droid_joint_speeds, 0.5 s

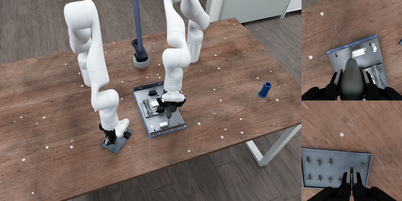R joints 5 40 2 103 -3 37 47, 522 -302 47, 1 0 -100, 74 -67 0, 2. L joints 55 44 34 73 -25 70 0, 507 -14 169, 0 0 -100, -34 -94 0, 34. Camera 1131 -337 1096, -58 21 -78, 32 95 1

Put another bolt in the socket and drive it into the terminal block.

[-0.26, 0.01, -0.22, -0.05, -0.08, 0.14, 0.33, 1.00, 0.01, -0.02, 0.02, -0.04, 0.01, 0.06, -0.01, 1.00]
